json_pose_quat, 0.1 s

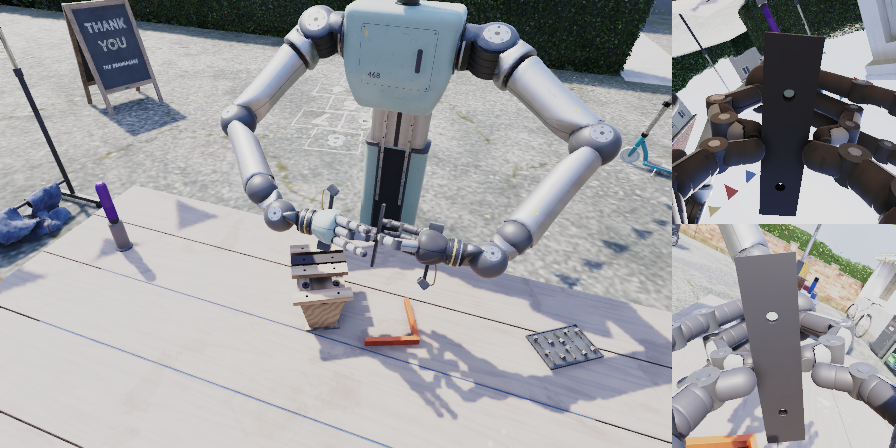R 557 80 258, -1 100 2, 87 0 50, 34, tips 0 -27 129, 23 103 129, 0 25 130, -23 101 131. L 553 83 257, 3 -100 2, 86 4 50, 23, tips 0 21 130, 23 -78 145, 0 -20 131, -23 -78 145. Base. Camera 1225 193 807, -75 -24 -61, -32 95 3
{"right": {"position": [0.557, 0.080, 0.258], "rotation": [0.360, -0.348, -0.609, -0.615], "gripper": 0.034, "thumb": [0.000, -0.027, 0.129], "index": [0.023, 0.103, 0.129], "middle": [0.000, 0.025, 0.130], "ring": [-0.023, 0.101, 0.131]}, "left": {"position": [0.553, 0.083, 0.257], "rotation": [0.624, 0.602, 0.359, -0.346], "gripper": 0.023, "thumb": [0.000, 0.021, 0.130], "index": [0.023, -0.078, 0.145], "middle": [0.000, -0.020, 0.131], "ring": [-0.023, -0.078, 0.145]}, "base": [0.000, 0.000, 0.000]}

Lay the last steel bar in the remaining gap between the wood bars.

{"right": {"position": [0.557, 0.079, 0.258], "gripper": 0.027, "thumb": [0.000, -0.024, 0.129], "index": [0.023, 0.102, 0.129], "middle": [0.000, 0.020, 0.130], "ring": [-0.023, 0.102, 0.129]}, "left": {"gripper": 0.009, "thumb": [0.000, 0.001, 0.115], "index": [0.023, -0.077, 0.145], "middle": [0.000, 0.009, 0.111]}}
